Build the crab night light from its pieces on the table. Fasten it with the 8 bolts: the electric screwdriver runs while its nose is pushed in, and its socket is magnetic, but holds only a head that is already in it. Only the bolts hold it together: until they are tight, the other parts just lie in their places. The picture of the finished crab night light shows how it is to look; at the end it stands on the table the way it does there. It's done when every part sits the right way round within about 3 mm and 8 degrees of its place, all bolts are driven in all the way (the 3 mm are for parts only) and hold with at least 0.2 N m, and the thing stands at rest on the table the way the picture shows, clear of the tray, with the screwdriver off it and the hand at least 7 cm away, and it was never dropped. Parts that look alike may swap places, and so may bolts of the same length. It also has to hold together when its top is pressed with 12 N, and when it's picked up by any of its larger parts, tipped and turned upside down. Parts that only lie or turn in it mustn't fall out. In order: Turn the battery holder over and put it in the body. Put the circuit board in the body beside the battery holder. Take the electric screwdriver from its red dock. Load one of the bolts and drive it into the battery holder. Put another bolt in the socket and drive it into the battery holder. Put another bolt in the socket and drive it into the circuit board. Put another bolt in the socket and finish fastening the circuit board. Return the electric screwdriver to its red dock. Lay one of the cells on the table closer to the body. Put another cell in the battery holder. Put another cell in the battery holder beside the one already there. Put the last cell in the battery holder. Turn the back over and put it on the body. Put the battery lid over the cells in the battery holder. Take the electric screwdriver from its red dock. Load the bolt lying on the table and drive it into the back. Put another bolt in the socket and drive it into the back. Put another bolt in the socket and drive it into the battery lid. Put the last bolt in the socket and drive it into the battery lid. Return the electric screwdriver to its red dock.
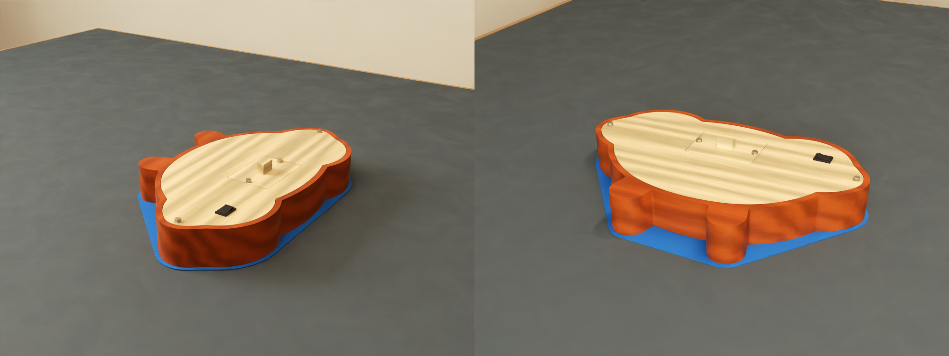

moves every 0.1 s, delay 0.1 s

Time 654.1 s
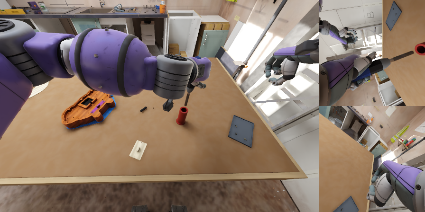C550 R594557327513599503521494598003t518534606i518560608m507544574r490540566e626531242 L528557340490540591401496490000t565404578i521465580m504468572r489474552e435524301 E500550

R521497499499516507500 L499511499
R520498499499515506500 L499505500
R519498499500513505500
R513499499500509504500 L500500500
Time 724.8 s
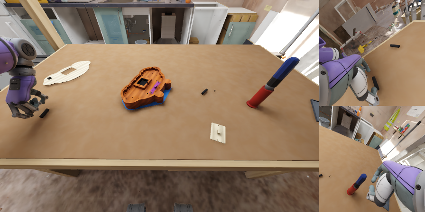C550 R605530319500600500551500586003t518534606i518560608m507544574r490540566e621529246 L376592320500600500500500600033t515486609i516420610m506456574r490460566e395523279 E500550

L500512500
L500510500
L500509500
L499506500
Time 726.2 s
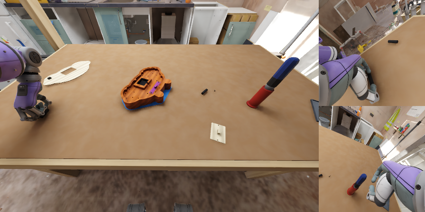C550 R605530319500600500551500586003t518534606i518560608m507544574r490540566e621529246 L375598320500600500500500600023t517479607i517427608m506456574r490460566e396527280 E500550

Lt500499499i501503499m500500498r500500498
Lm500500497r500500497
Lt499497499i500503499m500500497
Lt499497499i500504499m500500497r500500497
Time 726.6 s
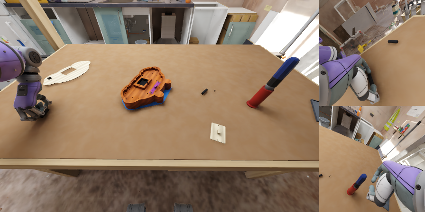C550 R605530319500600500551500586003t518534606i518560608m507544574r490540566e621529246 L375598320500600500500500600023t517480607i517428608m506456573r490460564e396527280 E500550

Lm500500497r500500497
Lt500497499m500500497
Lm500500497r500499498
hold
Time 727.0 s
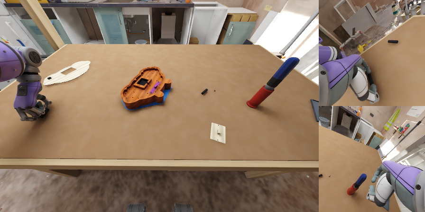C550 R605530319500600500551500586003t518534606i518560608m507544574r490540566e621529246 L375598320500600500500500600023t516480607i517428608m506456568r490460560e396527280 E500550

hold
Lm500500499r499499499
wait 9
Li501505499
hold
hold
hold
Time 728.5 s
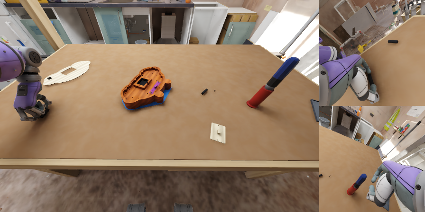C550 R605530319500600500551500586003t518534606i518560608m507544574r490540566e621529246 L375598320500600500500500600023t516480607i517428608m506456566r489458559e396527280 E500550

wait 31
R499500500t500498500i500502500
R495499500499501502500t500492501i499508500 L500497500
R490498499497502505500t499487500i498513500 L500492501
R482497498494503509500t497484501i497516500 L500484501
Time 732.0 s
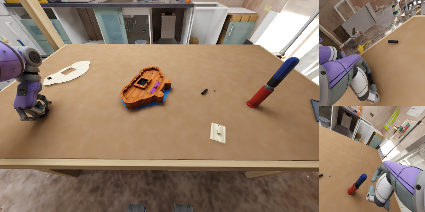C550 R604530319500600500551500586005t517533606i518561608m507544574r490540566e621529247 L375597320500600499500501600023t516480607i517428608m506456566r489458559e396526280 E500550

R476496497493504513500t498489501i498512500e494490513 L500479500
R472495497492505514500t499494501e496482508 L505478500501502498500e495486493
R472496497491505515500e496480506 L513480501503504496500
R471496498491505515500e495485509 L523484501504507492500
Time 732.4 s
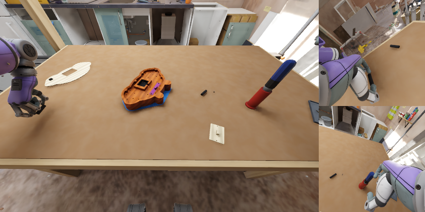C550 R593526319482598490553518583030t515516608i516578608m507544574r490540566e619523255 L376587319502600501500499600023t516480607i517428608m506456566r489458559e395519277 E500550

R469496499491505516500e495486508 L533486503506509489500e491487487
R468499498490505516500e495489507 L536493502506511487500
R467497497491505515500 L535493503506511487500e493497490
R464499497491505515500e494496509 L536491504507511486500
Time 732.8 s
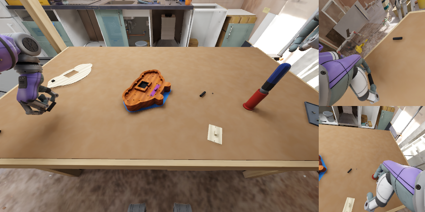C550 R576533318459589479553542574031t515516608i516579608m507544574r490540566e614525258 L386589323516598507513491599023t516480607i517428608m506456566r489458559e389521274 E500550

R461501497491505515500 L534492502506510487500e496499492
R457500495492505515500 L535490503506510487500
R455503494491505515500e495503509 L534493503506511487500
R454502494491505516500 L534491503507511487500
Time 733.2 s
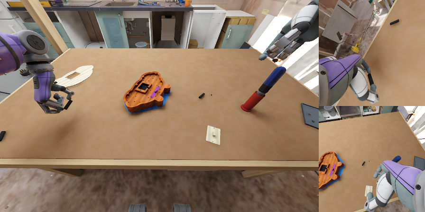C550 R562533314439574473547562563031t515516608i516579608m507544574r490540566e615525262 L406586322536592512526478594023t516480607i517428608m506456566r489458559e390520269 E500550

R454501493492505516500 L534491502506510487500
R454501493492505515500e496503509 L534492503506510487500
R453501493491505515500 L535492504506511486500e503499501
R455500494491506515500e494508511 L534491503506511487500
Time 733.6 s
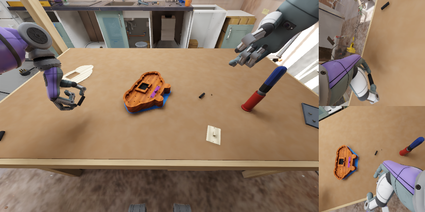C550 R540532311422554469535579550031t515516608i516579608m507544574r490540566e612526265 L422581324555582513535463586023t516480607i517428608m506456566r489458559e389521268 E500550

R454501493492505516500 L536490504507511487500e504497503
R455509494491505515500 L535494502506511487500
R457511495492505515500 L535490504507511486500
R464523496493505514500e501519504 L535494503506510487500
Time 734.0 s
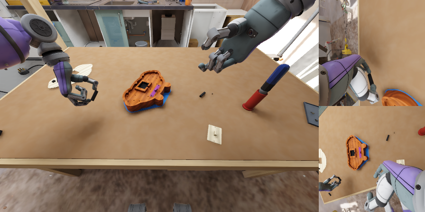C550 R521530308410531469519591537031t515516608i516579608m507544574r490540566e610527271 L439574324572569511539448576023t516480607i517428608m506456566r489458559e392517268 E500550

R470533497493505513500 L536493504507510487500e507501507
R475538497493505513500e505525498 L535492504507511487500
R476540496494504513500 L535490505507511487500i501505498e510500510
R477543497494504513500e502528498 L536493504506511487500
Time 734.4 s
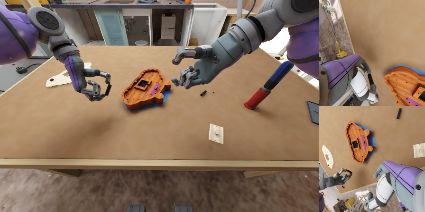C550 R502543308404509475503597524031t515516608i516579608m507544574r490540566e606537272 L451571328585553503540433563023t516480607i517428608m506456566r489458559e390520275 E500550

R476542497493504513500 L536491506506511487500
R476543497493505512500 L536492505506511487500
R475545496493505512500 L536494505506510487500
R476542496494504511500 L536493505507510487500
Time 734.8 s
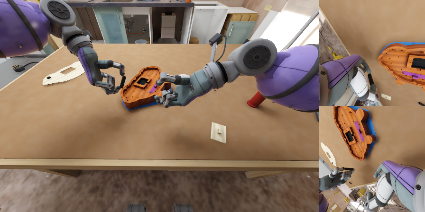C550 R494556305402489481486598514031t515516608i516579608m507544574r490540566e607546270 L470563328593536491536421550023t517480607i517428608m506456566r489458559e398517280 E500550

R479539497495504510500 L536493505507510487500e515506514
R484529497496503508500e491524497 L533494504506509488500
R489520498497502505500 L530494503505509489500e515510513
R494511499499502502500e496507498 L524494503504507491500
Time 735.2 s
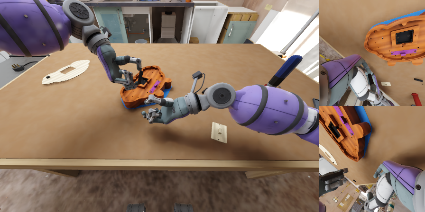C550 R488567300405472487471596506031t515516608i516579608m507544574r490540566e606556267 L488556326596520481526411538023t517480607i517428608m506456566r489458559e407516281 E500550

L516499502503504494500e508513507
L508497502502502497500
R500501500500500500500 L502502500
hold
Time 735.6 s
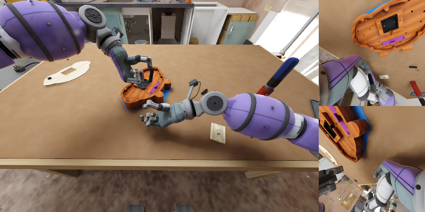C550 R483574304405470490469595506031t515516608i516579608m507544574r490540566e601562269 L493558331595512473521407531023t517480607i517428608m506456566r489458559e409525290 E500550

hold
hold
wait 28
Li500505498
hold
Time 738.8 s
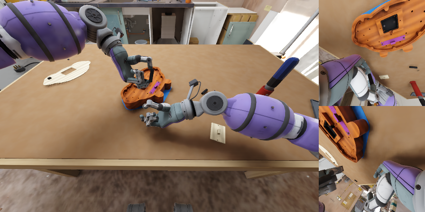C550 R484574304405470490469595506031t515516608i516579608m507544574r490540566e602562269 L493558331596512473521407532023t517480607i517428608m506456566r489458559e409525290 E500550

hold
hold
Lt500497499
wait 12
Lt499497499
hold
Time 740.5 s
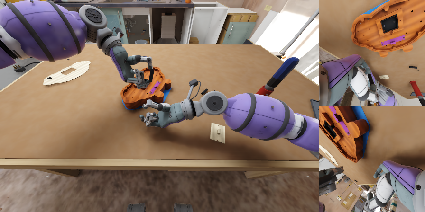C550 R484574304405470490469595506031t515516608i516579608m507544574r490540566e602562269 L493558331596512473521407532023t517480607i517428608m506456566r489458559e409525290 E500550

hold
hold
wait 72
Li501504499
hold
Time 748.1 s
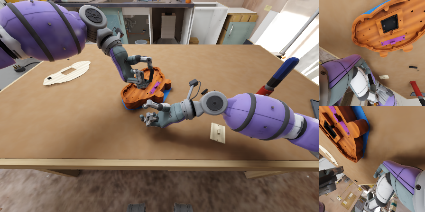C550 R484574304405470490469595506031t515516608i516579608m507544574r490540566e602562269 L493558331596512473521407532023t516480607i517428608m506456566r489458559e409525290 E500550

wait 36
Lt500497499
hold
hold
hold
hold
hold
hold
hold
hold
hold
hold
Lt501497499
hold
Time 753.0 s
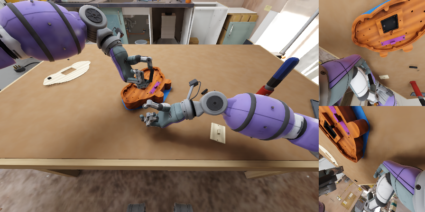C550 R484574304405470490469595506031t515516608i516579608m507544574r490540566e602562269 L493558331596512473521407532023t516480607i517428608m506456566r489458559e409525290 E500550

hold
hold
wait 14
Lt499496499
hold
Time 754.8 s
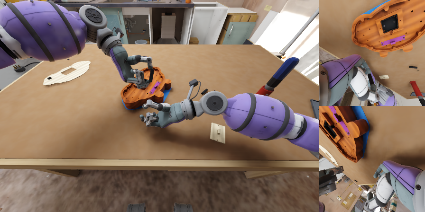C550 R484574304405470490469595506031t515516608i516579608m507544574r490540566e602562269 L493558331596512473521407532023t517480607i517428608m506456566r489458559e409525290 E500550

hold
hold
hold
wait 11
R505501500 L498500501502502500500
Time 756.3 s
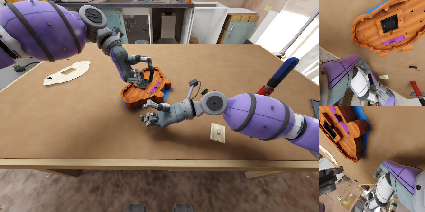C550 R484574304405470490469595506031t515516608i516579608m507544574r490540566e602562269 L493558331596512473521407532023t516480607i517428608m506456566r489458559e409525290 E500550

R512502500501499499500 L495501503504504501500
R516499502505496498500 L493502505507506502500
R518494505510493496500 L491503507509509502500
R520490506513491494500 L488503508511511503500t501497499
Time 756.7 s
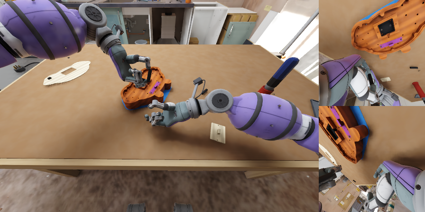C550 R488574304405472487471595509031t515516608i516579608m507544574r490540566e604561267 L491559332594515469523406525023t516480607i517428608m506456566r489458559e410524290 E500550

R520487506513490494500 L488503509512512504500
R521486507514490494500 L488502509512513504500
R522487506514490494500 L487503509512513503500t500496498i500504499
R521487506514491494500 L488504508512512503500
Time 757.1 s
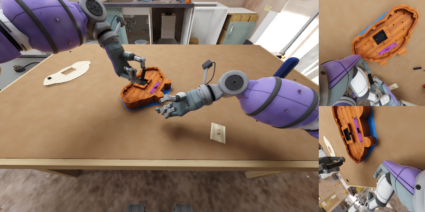C550 R497570306406485469477594524031t515516608i516579608m507544574r490540566e606556267 L486560335586526456531405503023t517480607i517428608m506456566r489458559e413523292 E500550

R521487506514490493500 L488503508513512504500
R521487505514490493500 L488503507513512504500t500497499
R519486505514490494500 L487503507512512503500
R519487504514490494500 L487503507512512503500
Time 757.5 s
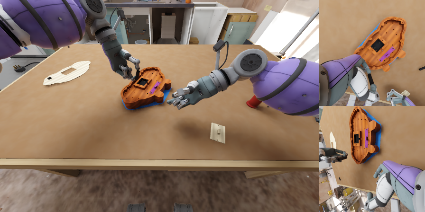C550 R508564308412505453482589543031t515516608i516579608m507544574r490540566e608551267 L479563339573541446533409477022t517479607i516428609m506456566r489458559e414522293 E500550

R520487504514490494500 L488503507512512504500t499497499
R521487504514490493500 L489504507513513504500
R521487505514491493500 L489504507513512504500i501505498
R521487505514490494500 L488504507513512504500e496494497
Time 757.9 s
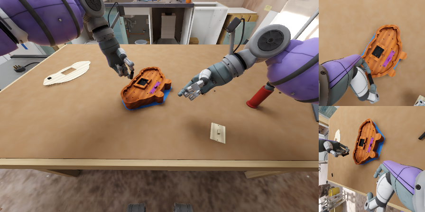C550 R517559310421524443483580558031t515516608i516579608m507544574r490540566e609546268 L473565342560555442531417454022t517479607i516428609m506456566r489458559e414521292 E500550

R519488505514490494500 L488503507512512503500
R519488505514490494500 L488502507512512503500
R520488504514490493500 L488503507512512504500
R521487504514490493500 L488503507513513504500
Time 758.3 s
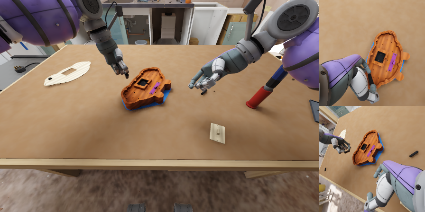C550 R526556312433544440480568571031t515516608i516579608m507544574r490540566e610542268 L467568345547568444525429434022t517479607i517428608m506456566r489458559e412520291 E500550

R521486503514490494500 L488504506513513503500
R520486503514491494500 L488504506512512503500
R520487503514491493500 L488505506512512504500
R519487504514490493500 L488504506512512504500
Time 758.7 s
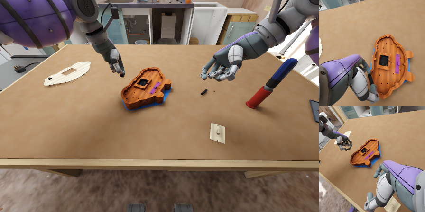C550 R536550314447562443475553581031t515516608i516579608m507544574r490540566e611538267 L462570348532580450514444418022t517479607i517428608m506456566r489458559e408520289 E500550

R519487504514490493500 L487504506512512503500
R519487504513490494500 L487503506513513503500
R520488503514490494500 L487504506513513503500e488499491
R521488502514490493500 L487504505512512504500
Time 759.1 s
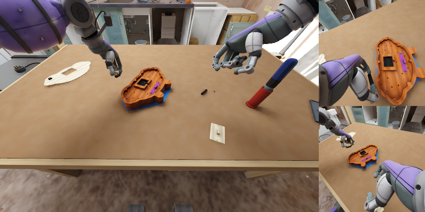C550 R545545316462578451467539586031t515516608i516579608m507544574r490540566e612535266 L456572351519590461499461408022t517479607i517428608m506456566r489458559e403521286 E500550

R520487502514490493500 L488503505512512504500
R520488503514490493500 L487504505512512503500
R521489503514490493500 L487505504513512503500
R520488502514491494500 L487504504513512503500
